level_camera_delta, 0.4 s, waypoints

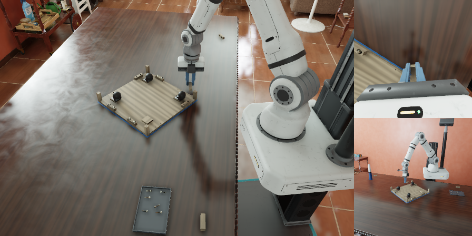R 61 741 1030, 0 100 0, 100 0 0, 13. Base. Camera 776, 0 68 73, 100 0 0

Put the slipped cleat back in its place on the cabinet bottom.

R515500570500500500496 B500500501
